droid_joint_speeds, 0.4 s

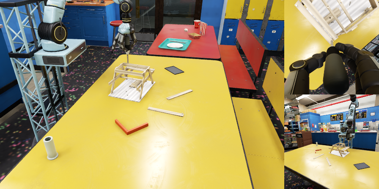R joints -68 22 -52 127 24 42 147, 501 188 247, -2 -2 -100, -84 -54 3, 24, tips 0 -22 175, 30 18 177, 0 26 178, -30 95 177. Torso joints 511. Base. Camera 826 -1326 729, -12 86 -49, 99 14 -1

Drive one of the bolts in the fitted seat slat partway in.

[0.00, 0.01, 0.00, -0.01, 0.00, 0.00, 0.00, 0.94, 0.000, 0.000, 0.000, 0.000, 0.000, 0.000, 0.000, 0.000, 0.000, 0.000, 0.000, 0.000, 0.000, 0.000, 0.000, 0.000]
